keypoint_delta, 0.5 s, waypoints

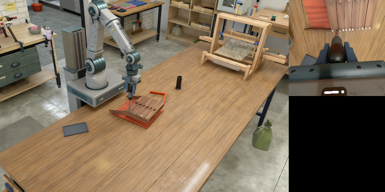R -48 876 1364, -4 100 -8, 86 0 -50, 34. Base. Camera 1863, 2 55 83, 100 -4 0

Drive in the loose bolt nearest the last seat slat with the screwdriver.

R526511543485490457468491466 B500500500
